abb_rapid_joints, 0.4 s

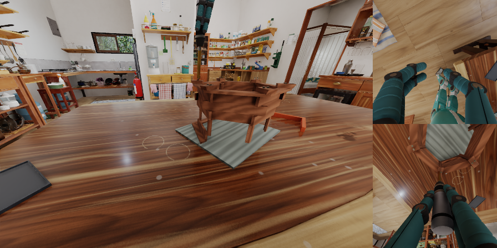R joints -35 121 74 82 -66 93 67, 482 -438 352, 19 9 -98, -63 78 -5, 18, tips 0 -8 154, 12 26 158, -12 29 158. L joints 55 105 -19 88 105 -105 133, 419 524 291, 0 0 -100, 55 -83 0, 33, tips 0 26 146, 12 -24 147, -12 -24 146. Torso joints 424. Base. Head -44 25. Camera 168 -64 230, 65 -63 -42, -69 -72 0
T_ROB_R: MoveAbsJ [-35.1,121.0,73.7,81.7,-66.4,93.0,67.1], vmax, fine, tool0;
T_ROB_R: g_MoveTo 17.8;
T_ROB_R: Set_thumb [0.0,-7.6,154.4];
T_ROB_R: Set_index [11.5,25.7,157.8];
T_ROB_R: Set_middle [-11.5,28.9,157.8];
T_ROB_L: MoveAbsJ [55.2,105.3,-18.6,88.4,104.7,-104.5,133.4], vmax, fine, tool0;
T_ROB_L: g_MoveTo 33.1;
T_ROB_L: Set_thumb [0.0,26.0,145.8];
T_ROB_L: Set_index [11.5,-24.4,147.1];
T_ROB_L: Set_middle [-11.5,-24.1,146.3];
Set_torso [424.4];
Set_base [0.0,0.0,0.0];
Set_head [-43.9,24.9];

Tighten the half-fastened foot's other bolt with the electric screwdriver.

T_ROB_R: MoveAbsJ [-35.6,120.5,73.1,82.4,-66.5,91.9,67.0], vmax, fine, tool0;
T_ROB_R: g_MoveTo 2.9;
T_ROB_R: Set_thumb [3.0,58.4,104.4];
T_ROB_R: Set_index [8.5,-26.3,138.8];
T_ROB_R: Set_middle [-14.5,-28.0,137.7];
T_ROB_L: MoveAbsJ [55.4,105.1,-18.5,88.3,104.5,-104.8,133.5], vmax, fine, tool0;
T_ROB_L: Set_thumb [0.0,25.9,145.9];
T_ROB_L: Set_index [11.5,-24.5,147.0];
T_ROB_L: Set_middle [-11.5,-24.0,146.3];
